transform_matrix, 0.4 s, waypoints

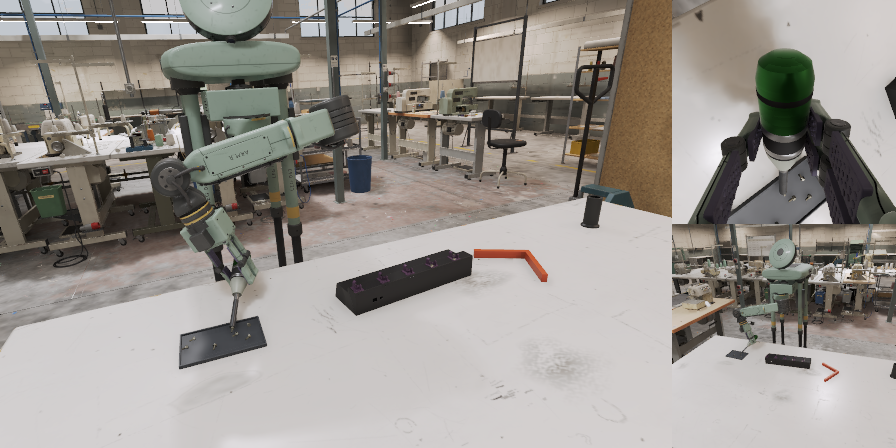R 598 -124 60, 6 39 -92, 49 79 37, 37. Base. Camera 1355 -198 429, -87 35 -34, 39 92 -6
matrix: -0.871 0.486 0.063 0.598 0.470 0.793 0.388 -0.124 0.139 0.368 -0.920 0.060; gripper: 0.037
base: 0.000 0.000 0.000

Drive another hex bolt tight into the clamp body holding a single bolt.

matrix: -0.871 0.488 0.060 0.601 0.470 0.792 0.390 -0.125 0.143 0.368 -0.919 0.062; gripper: 0.020
